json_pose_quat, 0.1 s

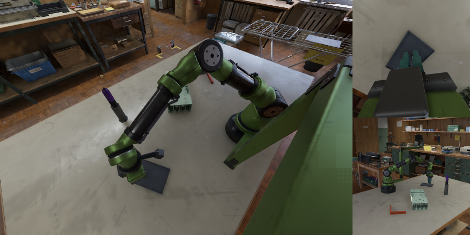R 196 483 39, 0 4 -100, 96 -29 -1, 13. Camera 31 449 536, 41 -41 -81, -71 -71 0
{"arm": {"position": [0.196, 0.483, 0.039], "rotation": [0.017, -0.803, -0.596, -0.014], "gripper": 0.013}}

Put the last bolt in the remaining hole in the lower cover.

{"arm": {"position": [0.196, 0.483, 0.040], "rotation": [0.002, -0.806, -0.592, -0.004]}}
